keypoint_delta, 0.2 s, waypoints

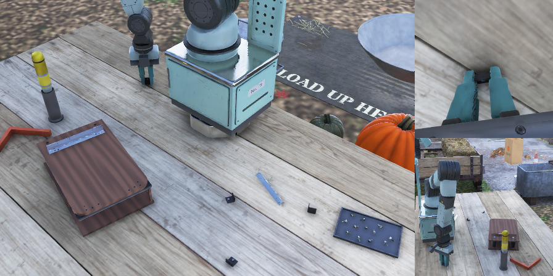R -219 851 1290, 0 100 0, 100 0 8, 19. Camera 871, -1 66 75, 100 1 0

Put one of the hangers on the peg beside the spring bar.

R487485489519500502481500498
